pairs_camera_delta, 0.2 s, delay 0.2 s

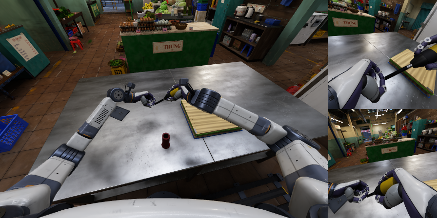R 31 -68 562, -67 27 69, 24 -81 54, 27, tips 15 24 124, 24 66 125, 6 66 125, -10 43 56, -22 42 51. L -55 -24 655, 71 62 32, -28 67 -68, 0, tips 18 -40 105, 19 -53 107, 7 -45 64, -10 -42 57, -21 -41 52. Base. Head 0 48. Camera 597, 0 -67 -74

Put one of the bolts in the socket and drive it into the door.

R: position x=+0 y=+0 z=-1 rotation rx=+0.0 ry=+0.1 rz=+0.0 grip=-15 thumb thumb_x=+3 thumb_y=+29 thumb_z=-10 index index_x=-2 index_y=-13 index_z=-4 middle middle_x=+1 middle_y=-12 middle_z=-5 ring ring_x=+0 ring_y=+0 ring_z=+0 little little_x=+1 little_y=-1 little_z=+1 | L: position x=+4 y=-3 z=+0 rotation rx=+0.0 ry=+0.1 rz=+0.0 grip=+1 thumb thumb_x=+0 thumb_y=-3 thumb_z=-1 index index_x=+1 index_y=+3 index_z=-2 middle middle_x=+0 middle_y=+0 middle_z=+1 ring ring_x=+0 ring_y=+0 ring_z=+0 little little_x=+1 little_y=+1 little_z=+1 | base forward=+0 left=+0 turn_left=+0.0
